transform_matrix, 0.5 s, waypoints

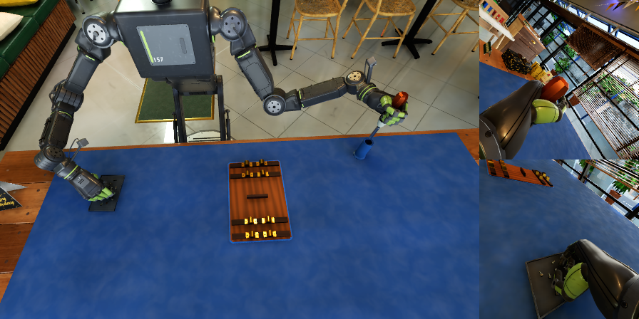R 452 -272 3, -17 19 -97, 73 68 0, 1, tips 18 35 106, 19 59 108, 6 43 74, -10 40 66, -21 39 59. L 405 694 270, 96 -28 2, -27 -96 -8, 0, tips 35 -65 103, 20 -37 69, 5 -36 69, -9 -32 65, -22 -30 63. Base. Camera 860 225 824, -53 0 -85, 4 100 -2
right matrix: -0.658 0.733 -0.173 0.452 0.708 0.680 0.189 -0.272 0.256 0.002 -0.967 0.003; gripper: 0.001; thumb: 0.018 0.035 0.106; index: 0.019 0.059 0.108; middle: 0.006 0.043 0.074; ring: -0.010 0.040 0.066; little: -0.021 0.039 0.059
left matrix: -0.044 -0.274 0.961 0.405 -0.066 -0.959 -0.276 0.694 0.997 -0.076 0.024 0.270; gripper: 0.000; thumb: 0.035 -0.065 0.103; index: 0.020 -0.037 0.069; middle: 0.005 -0.036 0.069; ring: -0.009 -0.032 0.065; little: -0.022 -0.030 0.063
base: 0.000 0.000 0.000

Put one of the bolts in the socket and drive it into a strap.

right matrix: -0.659 0.733 -0.169 0.451 0.710 0.680 0.182 -0.273 0.248 0.000 -0.969 -0.001
left matrix: -0.038 -0.274 0.961 0.404 -0.069 -0.959 -0.276 0.694 0.997 -0.076 0.018 0.271; thumb: 0.034 -0.071 0.098; index: 0.020 -0.046 0.056; middle: 0.006 -0.045 0.056; ring: -0.010 -0.042 0.049; little: -0.023 -0.040 0.045
